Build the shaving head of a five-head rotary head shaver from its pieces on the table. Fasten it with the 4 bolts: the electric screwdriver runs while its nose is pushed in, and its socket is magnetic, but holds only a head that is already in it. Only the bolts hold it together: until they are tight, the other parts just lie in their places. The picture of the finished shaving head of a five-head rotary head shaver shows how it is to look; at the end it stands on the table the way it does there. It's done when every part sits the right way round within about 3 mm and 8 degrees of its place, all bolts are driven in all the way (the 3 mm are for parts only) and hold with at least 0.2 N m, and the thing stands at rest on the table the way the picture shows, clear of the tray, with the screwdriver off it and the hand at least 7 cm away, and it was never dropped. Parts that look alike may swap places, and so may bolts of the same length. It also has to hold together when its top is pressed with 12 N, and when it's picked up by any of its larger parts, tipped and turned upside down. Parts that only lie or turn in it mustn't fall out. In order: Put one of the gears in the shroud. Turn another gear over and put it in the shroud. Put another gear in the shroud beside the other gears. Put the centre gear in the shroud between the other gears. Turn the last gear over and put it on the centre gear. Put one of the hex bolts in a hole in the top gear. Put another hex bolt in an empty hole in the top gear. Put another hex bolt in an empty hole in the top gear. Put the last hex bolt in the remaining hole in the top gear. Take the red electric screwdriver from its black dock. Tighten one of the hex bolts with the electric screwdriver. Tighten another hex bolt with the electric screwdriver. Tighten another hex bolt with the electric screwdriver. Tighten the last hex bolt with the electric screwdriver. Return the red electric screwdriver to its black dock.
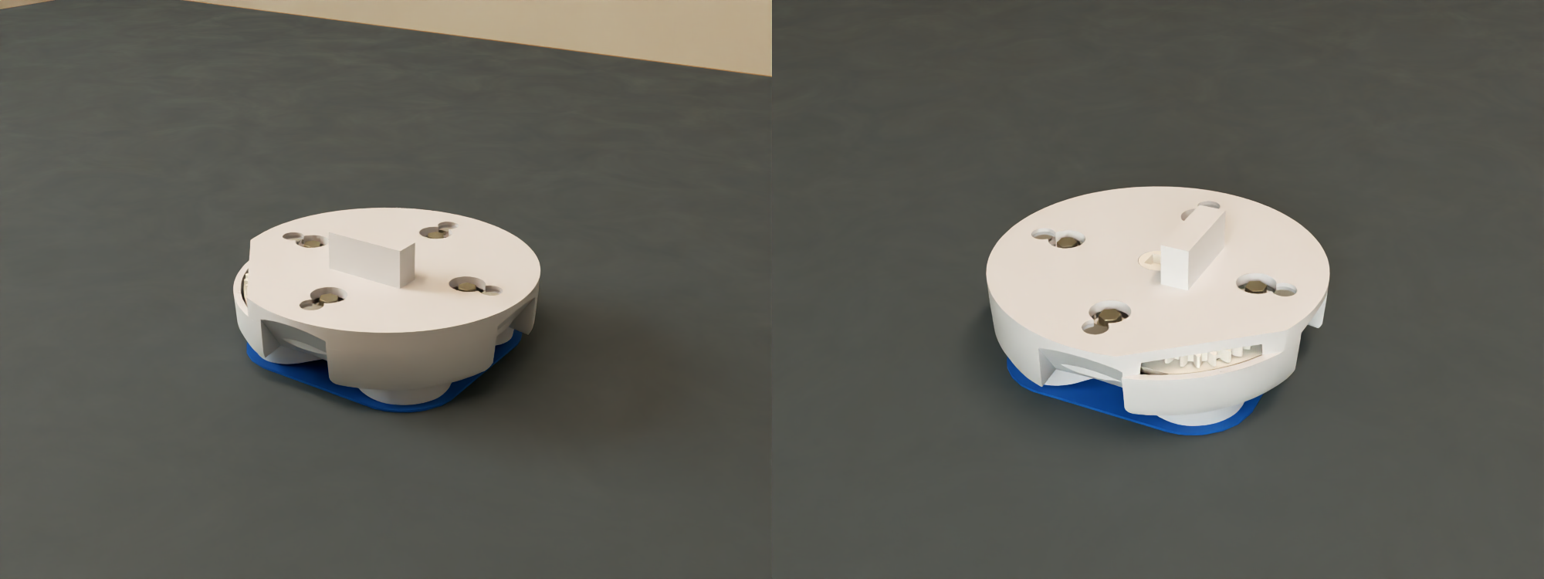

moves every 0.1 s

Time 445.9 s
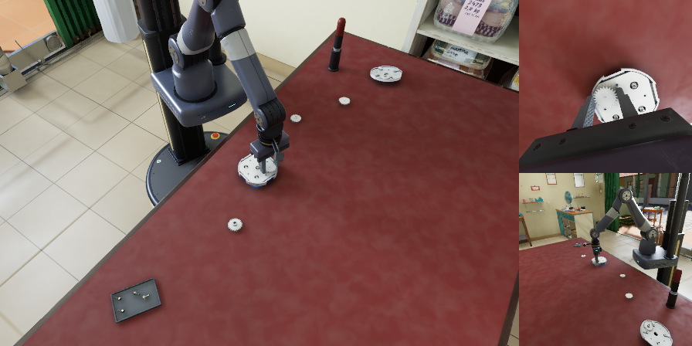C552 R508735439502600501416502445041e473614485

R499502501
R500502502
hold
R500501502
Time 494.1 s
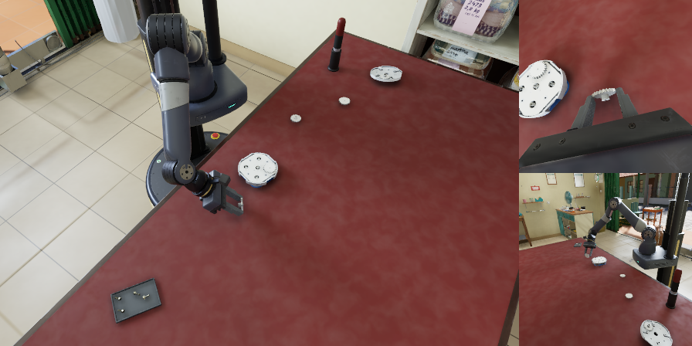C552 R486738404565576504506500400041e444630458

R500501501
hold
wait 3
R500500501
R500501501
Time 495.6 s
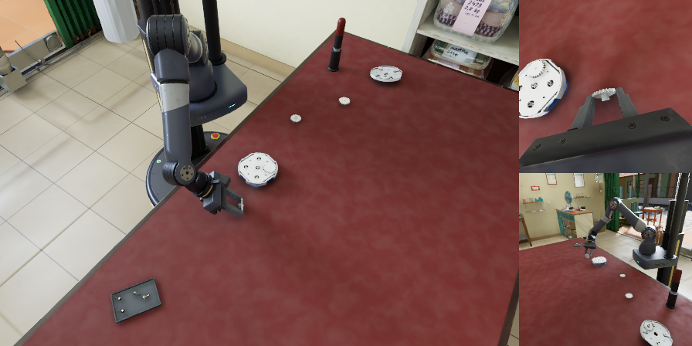C552 R486739405565576504506500400041e444631458

R500500501500500500514
R500500501500500500512
hold
R499499500
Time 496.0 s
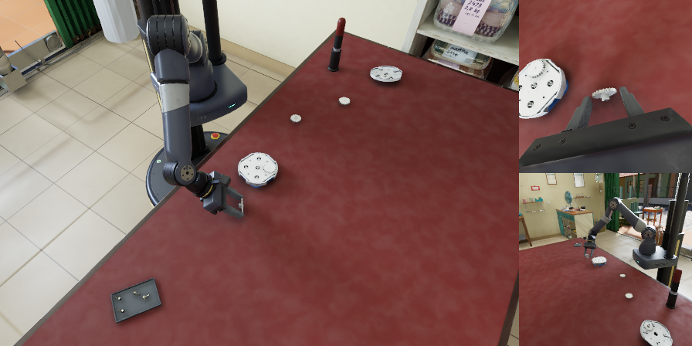C552 R486739405565576504506501400053e444631458

hold
hold
R500499501
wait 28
R500499501500500502500
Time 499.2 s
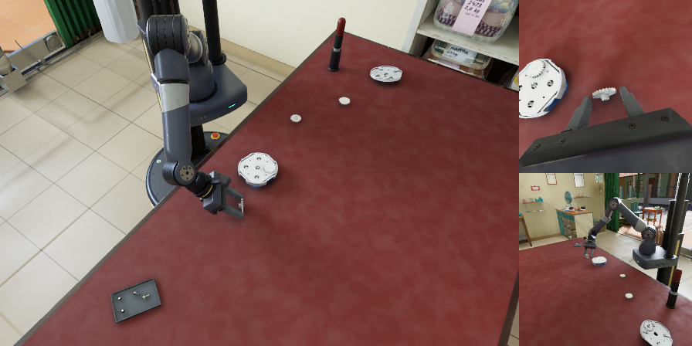C552 R486739405565576504506501400053e444631458

R500499501500500506500
R500500501499500511500
R501500501499500516500
R501499501499500521500
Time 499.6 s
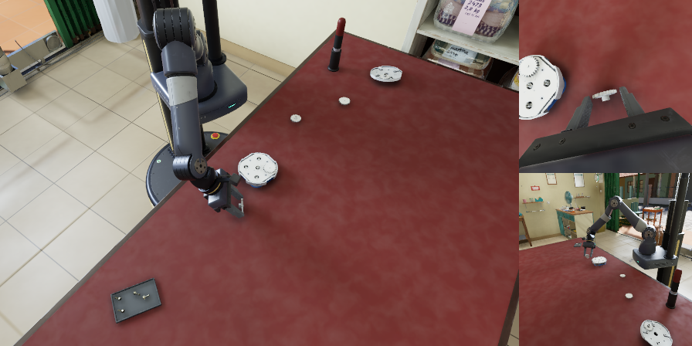C552 R486739405549587504505501400053e448628461

R501499500498500524500
R501499500498500525500
R500500501499500525500
R500499501498500525500
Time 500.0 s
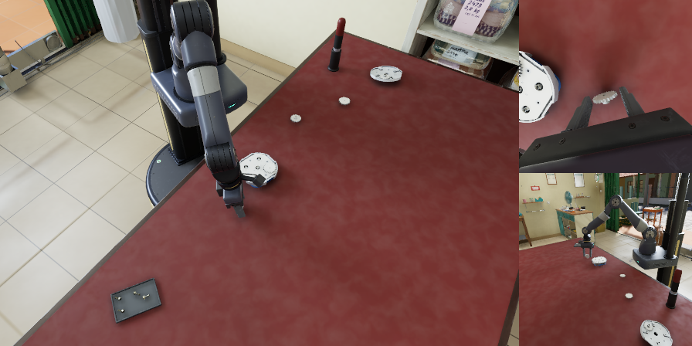C552 R486739405514599502505501400053e458625465

R500499501498500526500
R500499500498500526500
R500500500499500526500
R500499501499500526500
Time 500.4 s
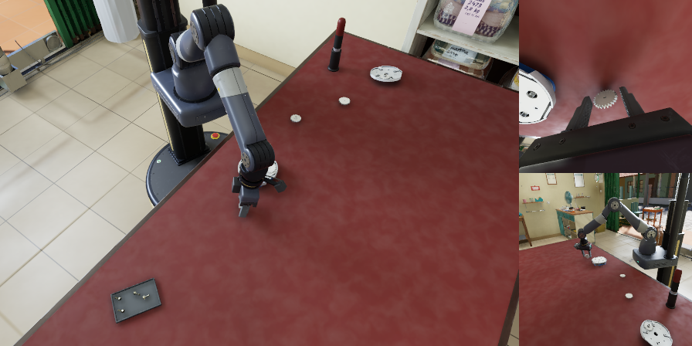C552 R487739405475597499505501400053e470629465

R500499501498500526500
R499499500498500526500
R499499500498500526500
R499499501498500525500
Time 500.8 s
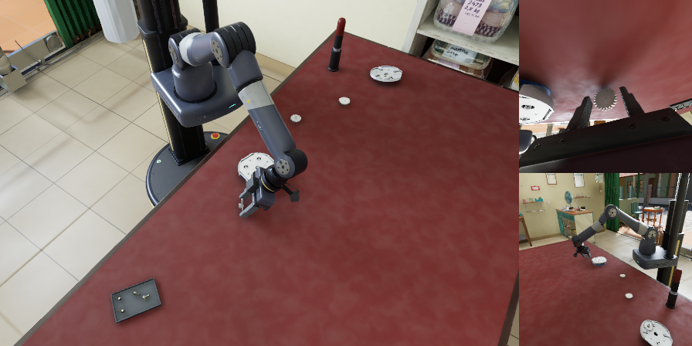C552 R487738404440580497505500400053e483640464

R499499501499500526500
R499500501499500526500
R499500501499499524500
R499499501499499521500
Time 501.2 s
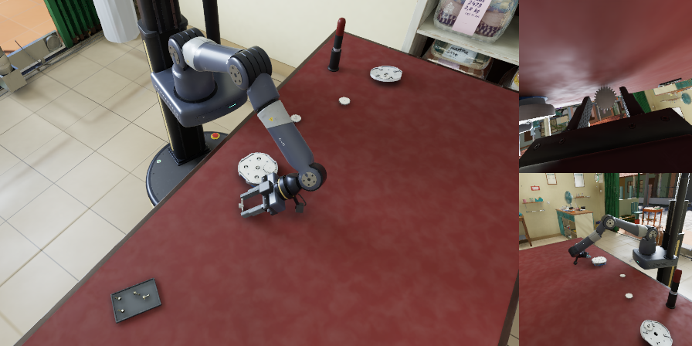C552 R487738405415552495505500400053e493657462

R499499501499500518500
R499500501499500512500
R499500500499500507500
R499499500
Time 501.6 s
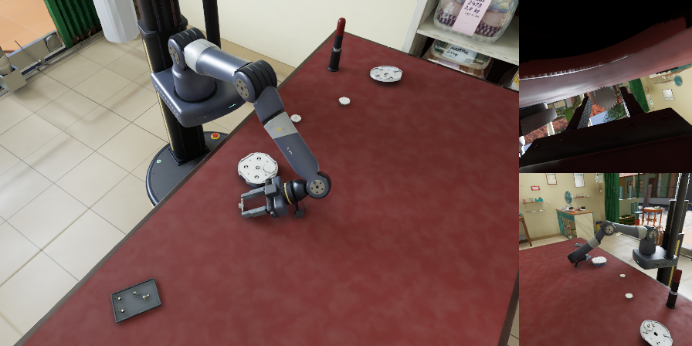C552 R487738405407538495505499400053e497667461

hold
hold
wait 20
R499499500500500500460
R499499500500500500460
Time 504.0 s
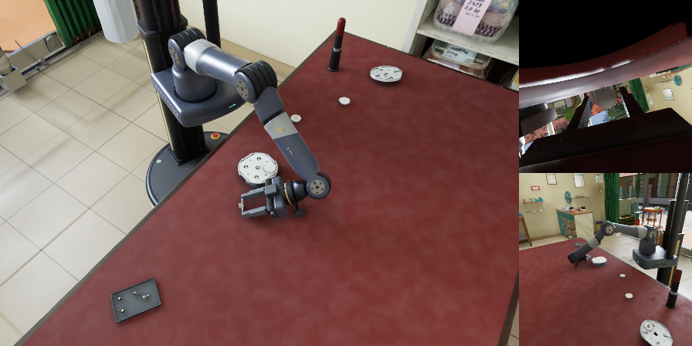C552 R487738405407538495505500400048e497667461

R499499501500500500460
R499500501500500500460
R499500500500500500490
R499500500500500500490
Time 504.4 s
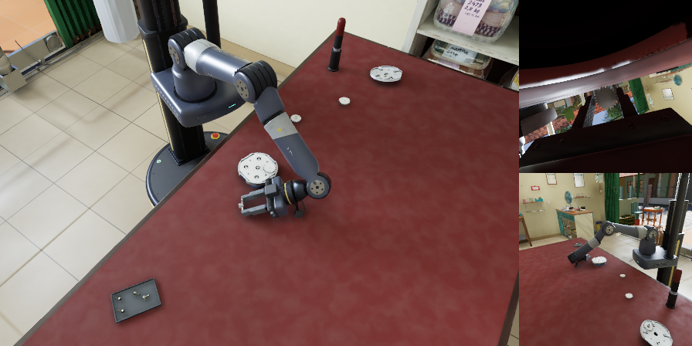C552 R487738405407537495505500400041e497667461

R499500500500500500490
hold
hold
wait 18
R499497500
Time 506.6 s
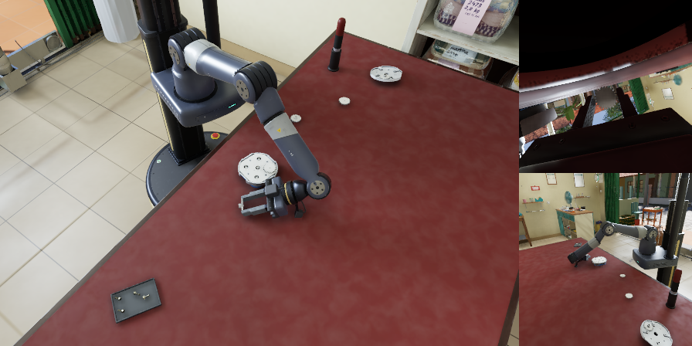C552 R487738405407537495505500400041e497668461

R499494500
R499488501500500499500
R499483502
R500481505498502496500
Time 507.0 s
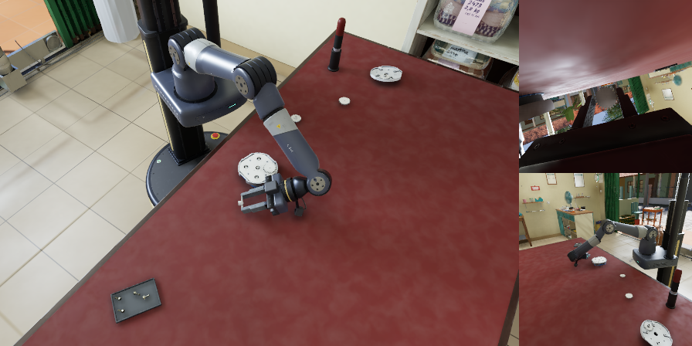C552 R487733405408538495505500400041e496663462

R502481509496505493500
R503485513494508489500
R503491516492510485500
R504494519490511482500
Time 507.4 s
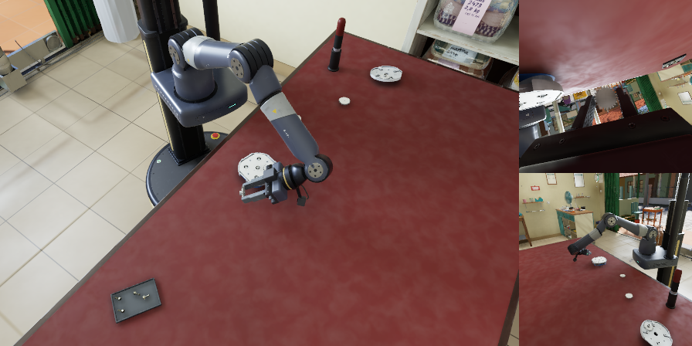C552 R488727410415552500494490401041e493651465

R505496521489512481500
R506497522489512480500
R506497522490512480500
R505497521490512480500
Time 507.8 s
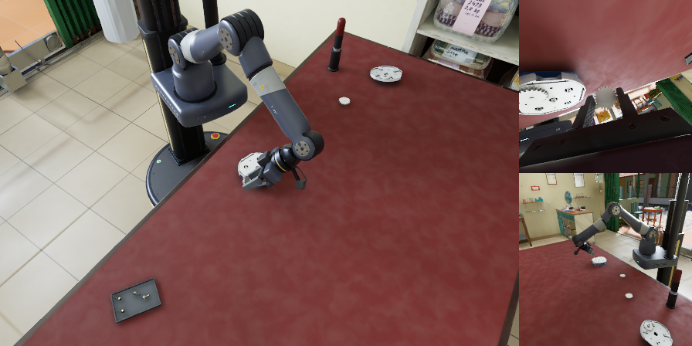C552 R491726419433574503472479406041e487634472

R505497521489512480500
R506496521489512480500
R506496521490512480500
R505497521490512480500
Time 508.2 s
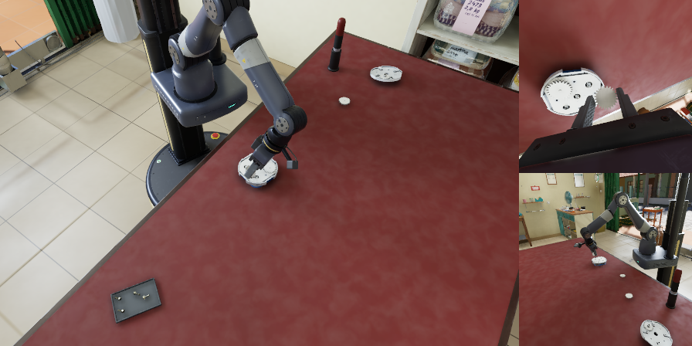C552 R494725428459591499449476417041e477619481

R504497520489512480500
R505496521489512480500
R505496521490512480500
R506497521490512480500
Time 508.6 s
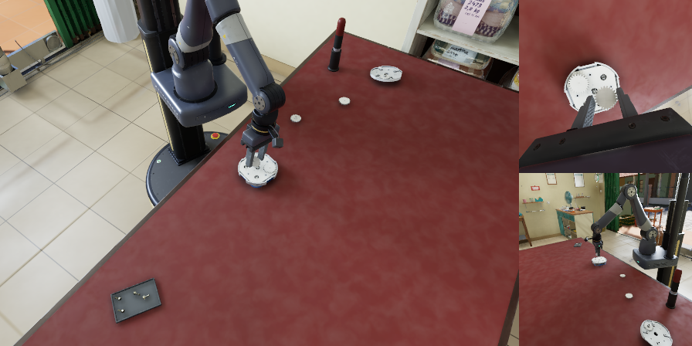C552 R496724437487598488428482433041e468607493

R506497521489512481500
R506498520490511482500
R505500517491510483500
R503504513493508486500
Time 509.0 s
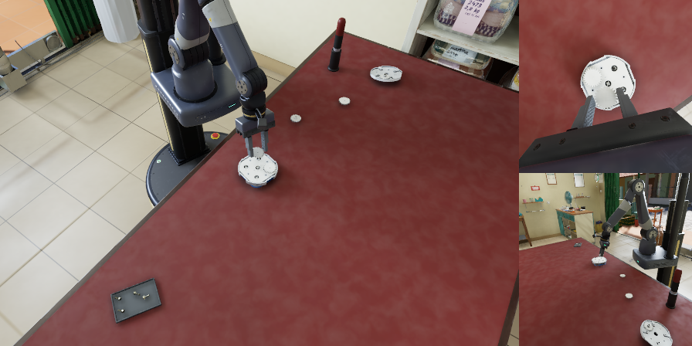C552 R499724446510596473415494448041e461602503

R502509510494506490500
R501512506497503494500
R501513503
R500511501
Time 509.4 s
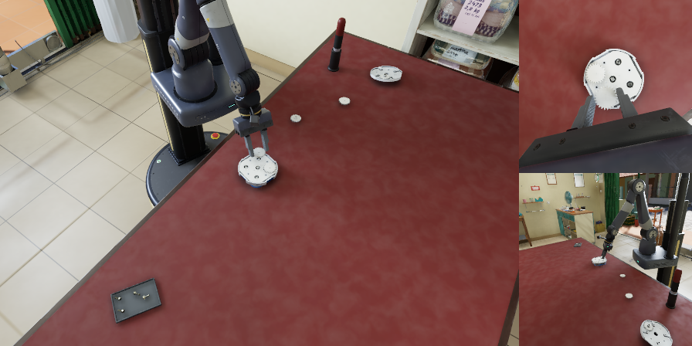C552 R500729449518593467412501453041e462602503

R500507500
R499504500
hold
hold
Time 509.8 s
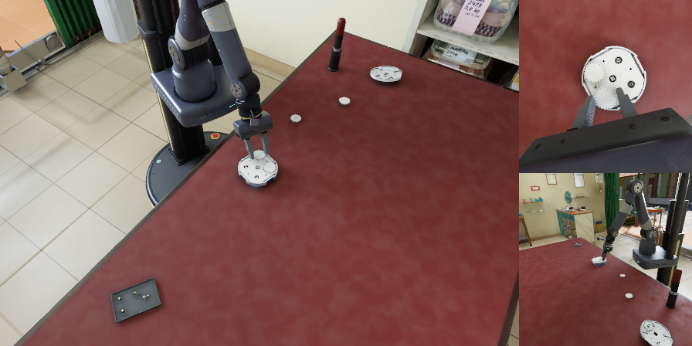C552 R500731449518593467412500453041e463603501

hold
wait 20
R500501500499501500500
R500503499
R500504499
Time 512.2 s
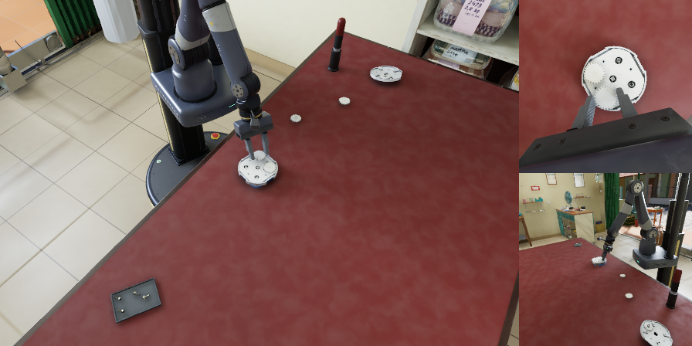C552 R500732449517592466411500454041e464603500

R499504500
R499504501
R499500500
hold
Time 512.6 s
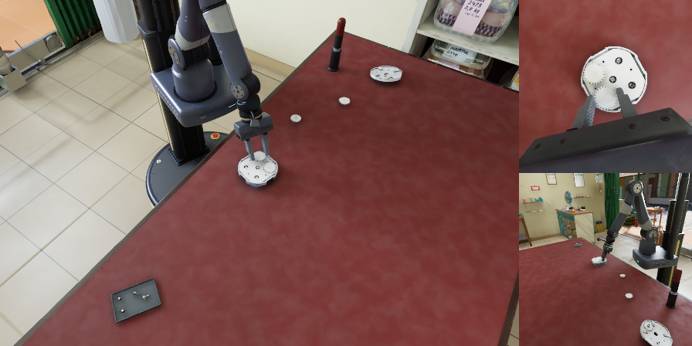C552 R500732448518592466411500454041e464604500

hold
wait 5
R499501500
R500501501
hold
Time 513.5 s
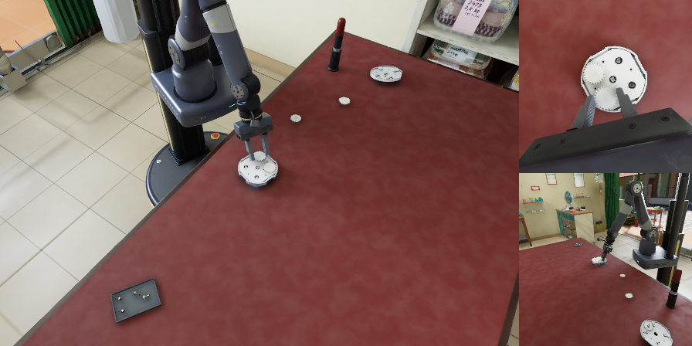C552 R500732448517592466411500454041e464604500

R499501501
hold
R498502501
hold
R498501500
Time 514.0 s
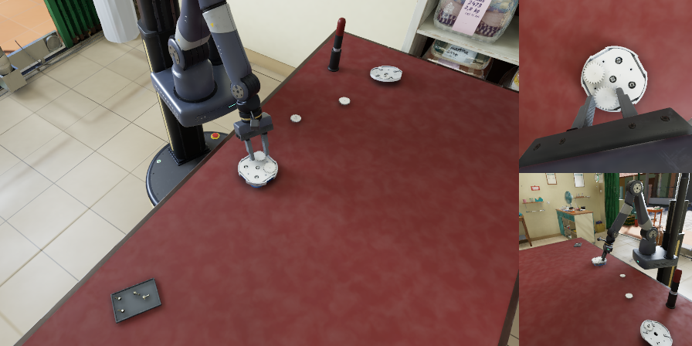C552 R500732448518592466411500454041e464604500

R498501499
R499502499
R501502499
R501501500
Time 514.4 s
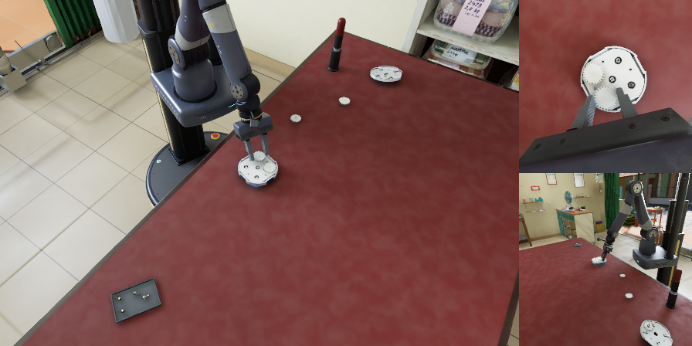C552 R500732448517592466411500454041e464604500

R501501501
R500501502
R499501502
R498501501
